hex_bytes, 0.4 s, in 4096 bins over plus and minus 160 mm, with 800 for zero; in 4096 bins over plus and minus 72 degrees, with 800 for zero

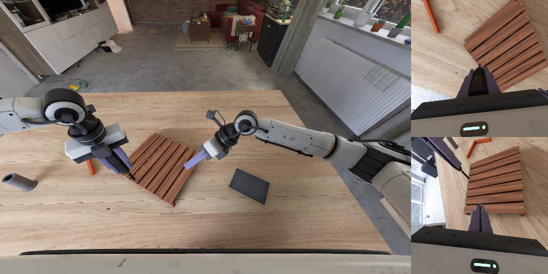R -61 456 248, -68 73 -12, 43 52 73, 2. L -291 437 229, 0 100 -1, 82 1 57, 29. Base. Head 0 50. Camera 579, 0 77 64, 100 0 0

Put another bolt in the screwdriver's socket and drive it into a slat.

A957149BA88BA2D46CFF98067F9809800800800FFF800800800800800
